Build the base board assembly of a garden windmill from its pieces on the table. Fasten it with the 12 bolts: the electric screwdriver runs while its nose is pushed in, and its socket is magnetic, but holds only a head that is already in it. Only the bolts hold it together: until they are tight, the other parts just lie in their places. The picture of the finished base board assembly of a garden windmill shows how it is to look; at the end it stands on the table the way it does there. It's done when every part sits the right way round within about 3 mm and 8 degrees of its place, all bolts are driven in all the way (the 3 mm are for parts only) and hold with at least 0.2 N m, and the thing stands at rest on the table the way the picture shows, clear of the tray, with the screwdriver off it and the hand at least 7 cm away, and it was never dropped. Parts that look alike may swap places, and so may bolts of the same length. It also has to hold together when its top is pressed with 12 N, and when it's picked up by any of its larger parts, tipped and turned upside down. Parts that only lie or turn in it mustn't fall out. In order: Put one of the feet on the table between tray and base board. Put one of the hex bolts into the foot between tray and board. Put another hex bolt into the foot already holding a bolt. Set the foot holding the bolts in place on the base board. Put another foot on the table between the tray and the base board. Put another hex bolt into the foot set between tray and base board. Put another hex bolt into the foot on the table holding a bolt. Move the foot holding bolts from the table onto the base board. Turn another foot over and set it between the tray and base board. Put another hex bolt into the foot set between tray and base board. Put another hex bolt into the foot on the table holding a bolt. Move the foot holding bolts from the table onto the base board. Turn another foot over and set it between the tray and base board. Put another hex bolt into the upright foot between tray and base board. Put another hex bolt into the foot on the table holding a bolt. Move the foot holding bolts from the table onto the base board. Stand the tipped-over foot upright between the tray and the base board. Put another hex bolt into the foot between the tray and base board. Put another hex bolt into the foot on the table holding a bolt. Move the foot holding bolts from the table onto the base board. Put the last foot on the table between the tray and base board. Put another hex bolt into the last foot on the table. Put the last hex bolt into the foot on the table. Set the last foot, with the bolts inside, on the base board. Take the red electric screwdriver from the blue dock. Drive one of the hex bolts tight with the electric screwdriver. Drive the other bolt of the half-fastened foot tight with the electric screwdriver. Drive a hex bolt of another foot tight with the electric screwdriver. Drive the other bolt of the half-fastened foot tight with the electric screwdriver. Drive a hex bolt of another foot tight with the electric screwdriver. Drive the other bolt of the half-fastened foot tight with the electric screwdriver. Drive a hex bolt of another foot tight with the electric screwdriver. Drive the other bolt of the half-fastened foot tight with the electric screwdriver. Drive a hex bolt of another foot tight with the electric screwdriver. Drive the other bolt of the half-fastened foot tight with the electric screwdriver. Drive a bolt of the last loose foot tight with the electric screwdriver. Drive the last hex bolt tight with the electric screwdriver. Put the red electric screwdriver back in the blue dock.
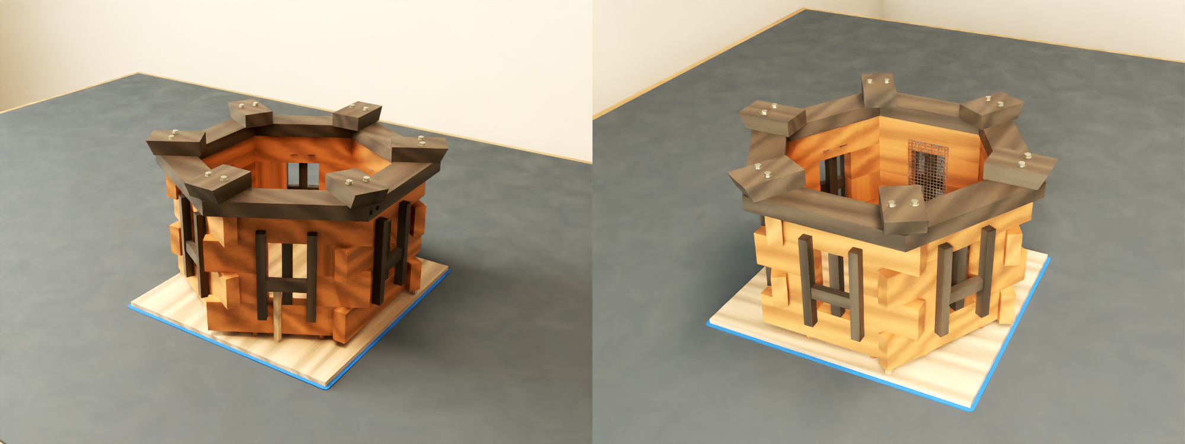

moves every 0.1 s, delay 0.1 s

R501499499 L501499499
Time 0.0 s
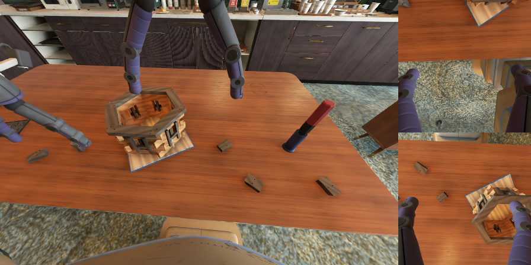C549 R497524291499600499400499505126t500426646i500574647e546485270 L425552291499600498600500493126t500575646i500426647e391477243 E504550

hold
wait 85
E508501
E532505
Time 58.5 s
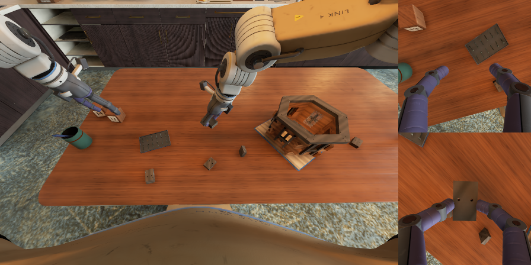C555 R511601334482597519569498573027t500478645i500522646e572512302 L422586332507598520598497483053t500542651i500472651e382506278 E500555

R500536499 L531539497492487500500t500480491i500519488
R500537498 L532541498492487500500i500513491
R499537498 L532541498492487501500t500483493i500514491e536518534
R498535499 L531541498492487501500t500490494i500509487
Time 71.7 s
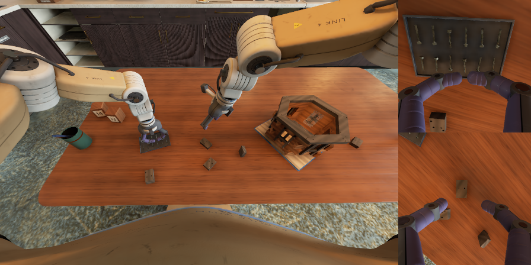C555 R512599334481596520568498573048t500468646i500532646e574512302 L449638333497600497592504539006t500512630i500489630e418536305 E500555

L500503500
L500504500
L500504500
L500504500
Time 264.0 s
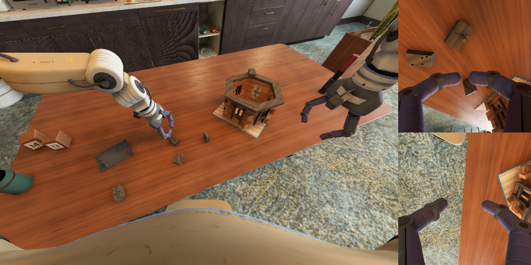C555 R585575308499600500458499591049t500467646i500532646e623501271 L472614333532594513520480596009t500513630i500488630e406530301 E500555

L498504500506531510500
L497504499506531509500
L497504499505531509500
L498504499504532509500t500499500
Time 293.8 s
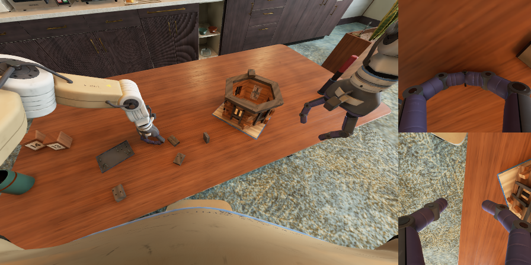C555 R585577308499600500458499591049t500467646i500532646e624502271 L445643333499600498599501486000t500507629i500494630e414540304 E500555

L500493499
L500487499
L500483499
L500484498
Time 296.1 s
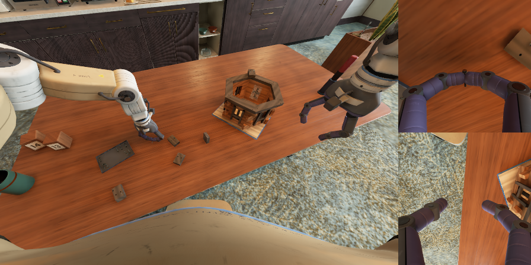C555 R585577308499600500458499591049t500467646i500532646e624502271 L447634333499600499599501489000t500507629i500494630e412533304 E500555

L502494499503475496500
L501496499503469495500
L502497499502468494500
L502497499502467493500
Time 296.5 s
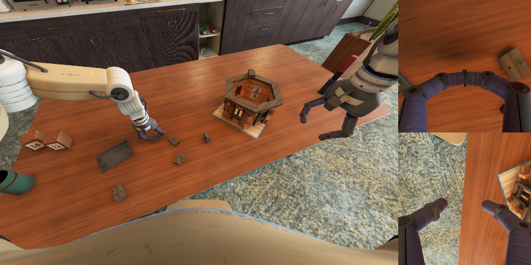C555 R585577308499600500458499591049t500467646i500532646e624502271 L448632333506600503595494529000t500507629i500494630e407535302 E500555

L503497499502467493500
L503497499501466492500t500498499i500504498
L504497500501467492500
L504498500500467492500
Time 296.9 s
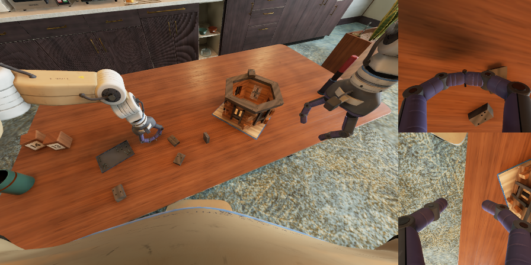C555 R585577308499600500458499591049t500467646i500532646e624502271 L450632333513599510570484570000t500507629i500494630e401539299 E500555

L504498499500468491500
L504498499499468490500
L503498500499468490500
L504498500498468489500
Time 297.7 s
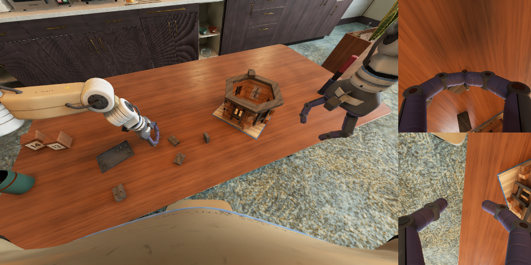C555 R585577308499600500458499591049t500467646i500532646e624502271 L454630334526594524481481596000t500507629i500494630e392547294 E500555

L504499499496470487500
L504499500495469486500
L504498500495470486500
L504498499495471486500
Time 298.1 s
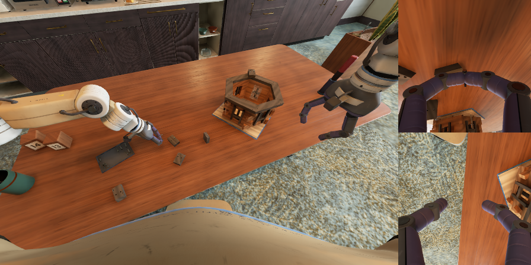C555 R585577308499600500458499591049t500467646i500532646e624502271 L457630335532590530439495579000t500507629i500494630e389551290 E500555

L505498499494470485500
L505498500493470484500e494507493
L504498500493471484500
L504498500493472484500
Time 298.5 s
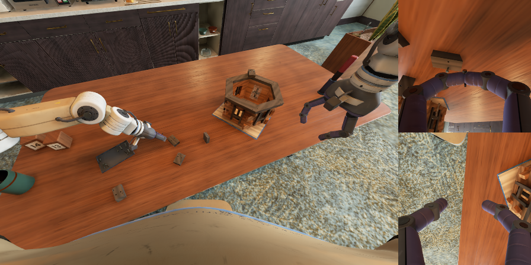C555 R585577308499600500458499591049t500467646i500532646e624502271 L459630335536586537413517546000t500507629i500494630e386555287 E500555

L504498500492472483500
L504498500491472482500
L505498499491473482500
L504498499491473482500
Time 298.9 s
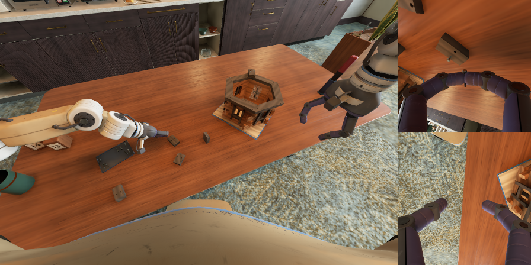C555 R585577308499600500458499591049t500467646i500532646e624502272 L461629336541581542410543506000t500507629i500494630e383560283 E500555

L504498499491473482500
L504498499490474481500
L505498499490475480500
L505498499489475480500
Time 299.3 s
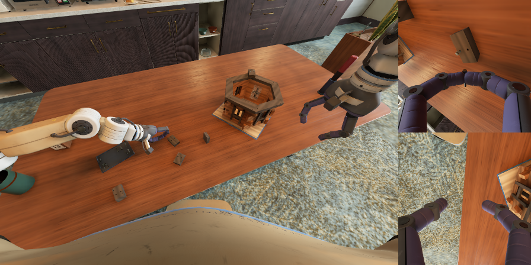C555 R585577308499600500458499591049t500467646i500532646e624502272 L463628337545576547429563467000t500507629i500494630e381564278 E500555

L505498499489476480500
L505498499488476479500i500504498e498508492
L504498500488476479500
L504499500487477479500
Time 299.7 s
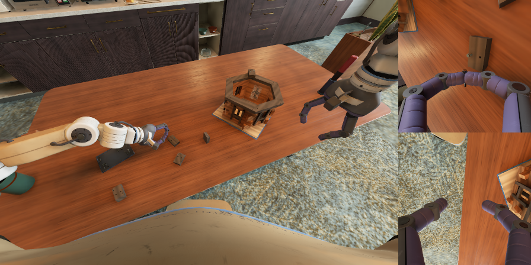C555 R585577308499600500458499591049t500467646i500532646e624502272 L465628337549571551466569437000t500507629i500494630e380568274 E500555

L504499500487477478500
L504499500487478478500
L503499500487479478500
L503499500487479477500
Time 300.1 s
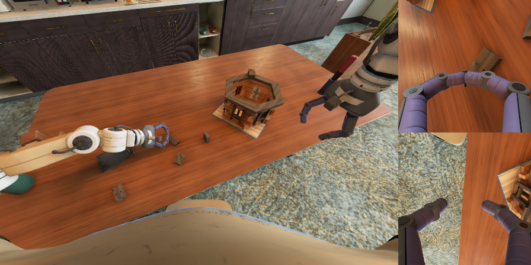C555 R585577308499600500458499591049t500467646i500532646e624502272 L466628338554564555516556419000t500507629i500494630e380573270 E500555

L503499500486480477500
L503500499486480477500
L503500499485481477500
L503500499485481476500
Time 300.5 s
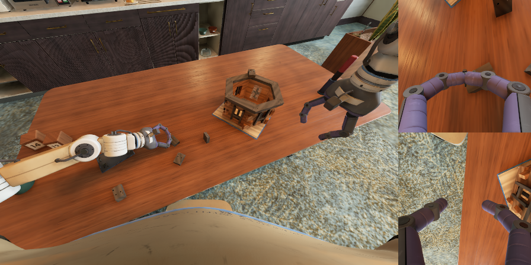C555 R585577308499600500458499591049t500467646i500532646e624502272 L467628338558558557549531419000t500507629i500494630e380577265 E500555

L504502500486483478500e504509492
L505505500488486481500
L505509500492490486500
L504513499496495493500
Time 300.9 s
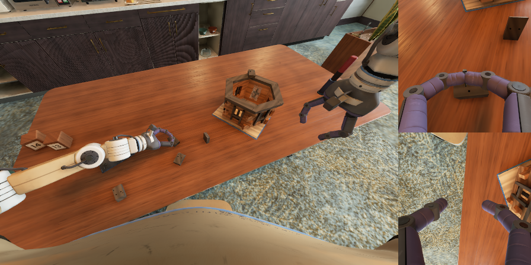C555 R585577308499600500458499591049t500467646i500532646e624502272 L469631338561552560569501428000t500507629i500494630e383582262 E500555

L503510499
L501505499
hold
hold
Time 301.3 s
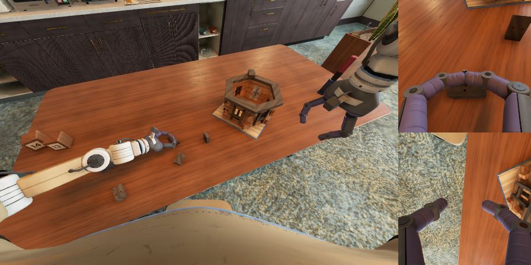C555 R585577308499600500458499591049t500467646i500532646e624502272 L470634338561552560570500429000t500507629i500494630e384584261 E500555

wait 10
L499499499
L498500498
L497501498
L497501498
hold
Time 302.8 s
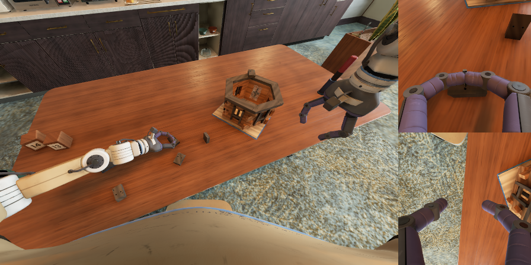C555 R585577308499600500458499591049t500467646i500532646e624502272 L469635338561552560570500429000t500507629i500494630e384584261 E500555

hold
L499499499
hold
hold
Li500504497
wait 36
L500500499
L501502499
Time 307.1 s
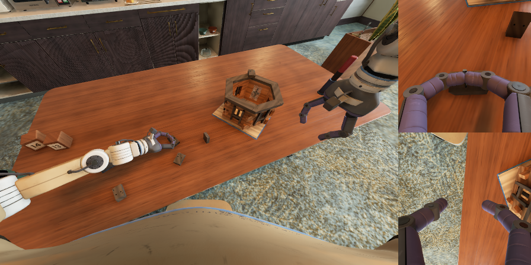C555 R585577308499600500458499591049t500467646i500532646e624502272 L469635338561552560570500429000t500507629i500494630e384584261 E500555

L501503499501500499500
L500501499504500497500
L499500498506500495500
L498500498507500493500
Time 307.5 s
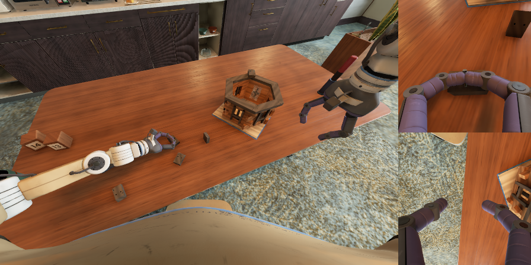C555 R585577308499600500458499591049t500467646i500532646e624502272 L469637338563547562570500429000t500507629i500494630e384585259 E500555

L498500497508500491500
L498501497509500490500
L499501498510500490500
L499502498511500490500i500504498
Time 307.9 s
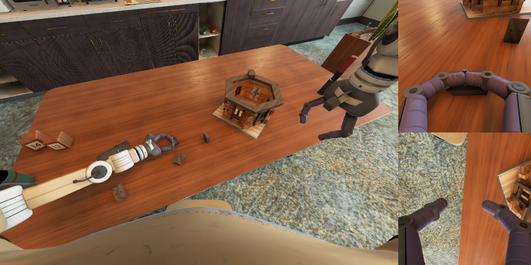C555 R585577308499600500458499591049t500467646i500532646e624502272 L468637337568533566570499429000t500507629i500494630e386589254 E500555

L499502498509500492500t500499500i500502499
Lt500500501i500500501
Lt500502500i500498500
Lt500505500i500495500
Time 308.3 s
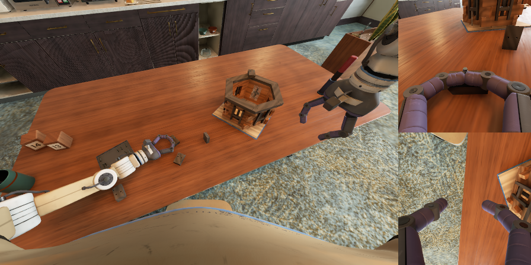C555 R585577308499600500458499591049t500467646i500532646e624502272 L468637337570520568570500428000t500507630i500494630e389592252 E500555

Lt500509500i500491500
Lt500507500
hold
Lt500501500
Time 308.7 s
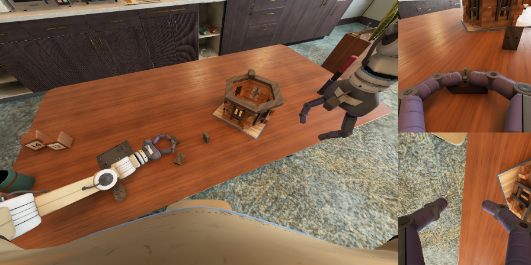C555 R585577308499600500458499591049t500467646i500532646e624502272 L468637337570520568570500429013t500515630i500486630e389592252 E500555

Li500499500
Li500499500
L498497497
L495493493
L490484492500500501500
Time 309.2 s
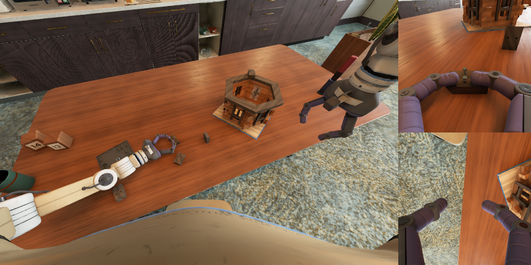C555 R585577308499600500458499591049t500467646i500532646e624502272 L468637337570520568570500428015t500516630i500485631e387591251 E500555

L486470493499501503500
L479460493497504508500e463462504
L472458493495509516500
L465457494493512521500
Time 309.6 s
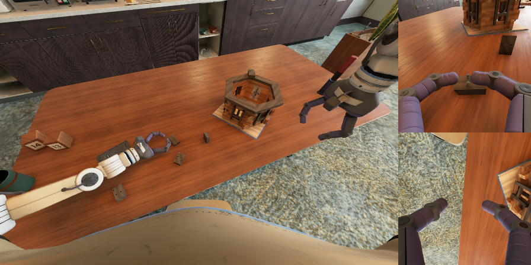C555 R585577308499600500458499591049t500467646i500532646e624502272 L461624334570529565567504426015t500516630i500485631e374576252 E500555

L463458494492513522500
L461457495491514522500
L463459496491515521500
L462458496491516521500
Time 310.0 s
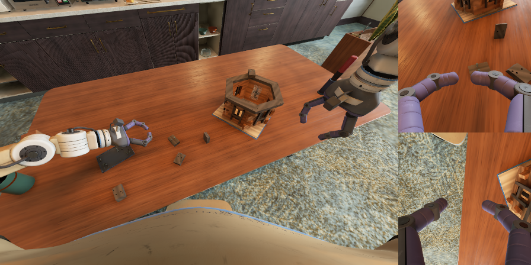C555 R585577308499600500458499591049t500467646i500532646e624502272 L446608331568556548550513415015t500516630i500484631e364554254 E500555

L461459496490516521500
L461459496489517520500
L464459496489518519500e514470541
L469461496489517517500e517458540
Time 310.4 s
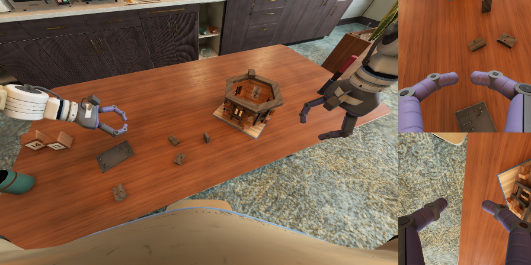C555 R585577308499600500458499591049t500467646i500532646e624502272 L430593329557578526526513404015t500516630i500484631e366542264 E500555

L475466496490514514500e517448531
L479472496492512511500
L481477497494510510500
L486483498495507508500
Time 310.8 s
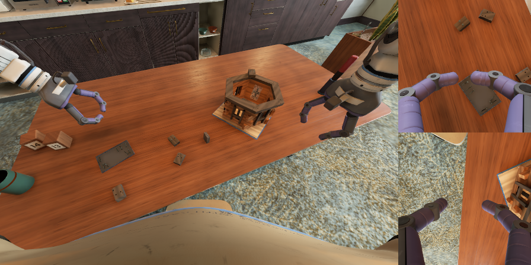C555 R585577308499600500458499591049t500467646i500532646e624502272 L419581327545589506505504400015t500516630i500484631e371522273 E500555

L492489499497504505500
hold
hold
hold
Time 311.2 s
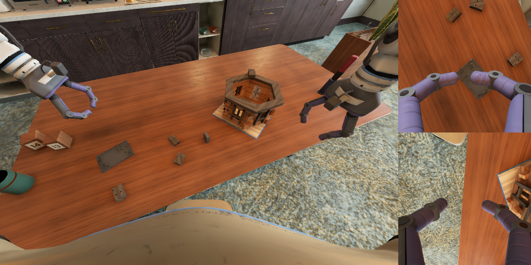C555 R585577308499600500458499591049t500467646i500532646e624502271 L416578327540592500500501400015t500516630i500484631e374516274 E500555

hold
hold
B500500502
B502501512
B504502528
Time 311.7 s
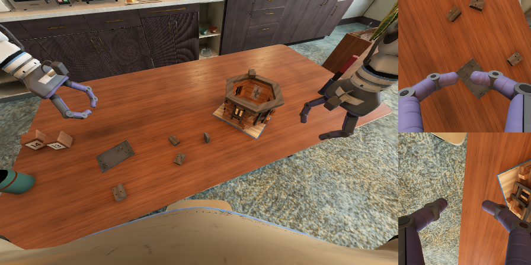C555 R585577308499600500458499591049t500467646i500532646e624502272 L416578327540592500500500400015t500516630i500484631e374516275 E500555

B505503544
B507504557
B508505566
B509506569
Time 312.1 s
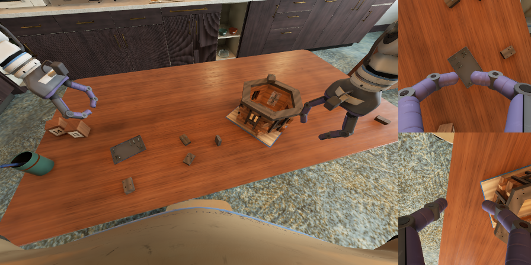C555 R585577308499600500458499591049t500467646i500532646e624502272 L416578327540592500500500400015t500516630i500484631e374516274 E500555

B508506568
B507505558
B506503546
B504502530
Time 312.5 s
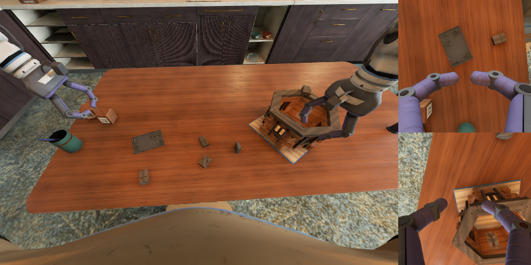C555 R585577308499600500458499591049t500467646i500532646e625502270 L416578327540592500500501400015t500516630i500484631e375516275 E500555

hold
hold
L501498498
hold
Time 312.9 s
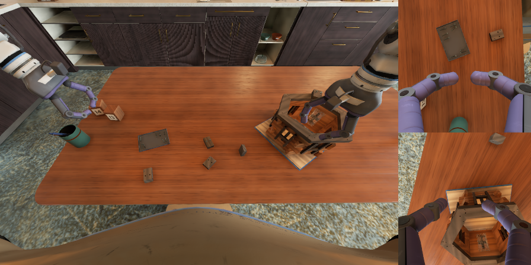C555 R585577308499600500458499591049t500467646i500532646e624502272 L416578327540592500500501400015t500516630i500484631e374516274 E500555

hold
hold
hold
hold
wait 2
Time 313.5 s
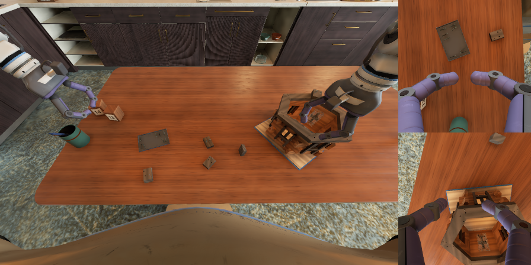C555 R585577308499600500458499591049t500467646i500532646e624502272 L416578327540592500500500400015t500516630i500484631e374516274 E500555

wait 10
R499500499
R495503501502499501500e497498502
R488507504504498502500
R478514508507497504500
R469521512510497506500
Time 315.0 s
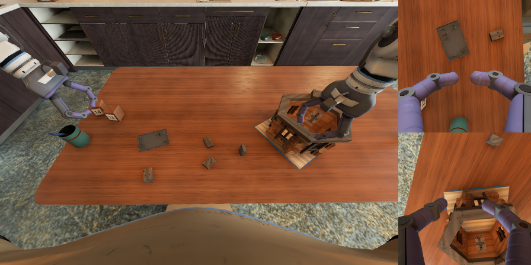C555 R581579310497600504457495590049t500467646i500532646e623502273 L416578327540592500500500400015t500516630i500484631e374516274 E500555

R462525513511497509500
R458527512512498511500
R457526511511500514500
R456525510511503517500e500524512
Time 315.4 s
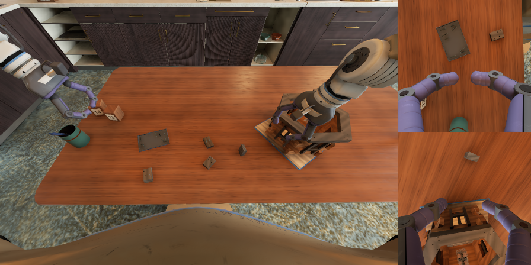C555 R565590316485597518455477586049t500467646i500532646e622510280 L416578327540592500500500400015t500516630i500484631e374516274 E500555

R455523508509507520500
R454522506508510522500
R455521506506514523500
R457520505504516524500
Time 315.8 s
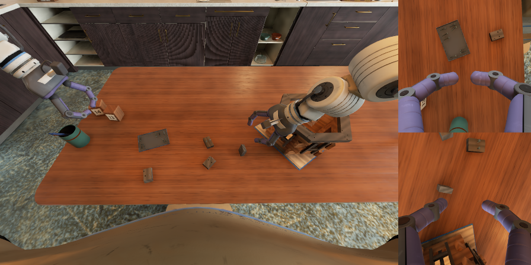C555 R546600320463587532474457586049t500467646i500532646e622522285 L416578327540592500500500400015t500516630i500484631e374516274 E500555

R460519504502519525500
R463519504500523524500e494543509
R468517503497526522500
R472516502495527520500
